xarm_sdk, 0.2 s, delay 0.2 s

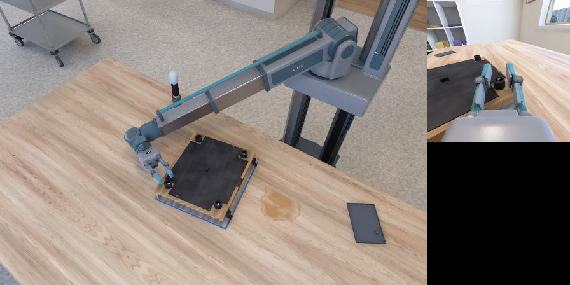R 806 -234 107, 31 95 6, 95 -31 -2, 30. Base. Camera 1216 299 1032, -52 -40 -76, -59 80 -2
arm.set_servo_cartesian([806.5, -233.7, 106.7, -19.6, -86.3, -88.3])
arm.set_gripper_position(266)
base.move(0.0, 0.0, 0.0)

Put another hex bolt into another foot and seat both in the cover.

arm.set_servo_cartesian([808.5, -223.8, 98.0, -128.6, -88.1, 20.7])
arm.set_gripper_position(11)
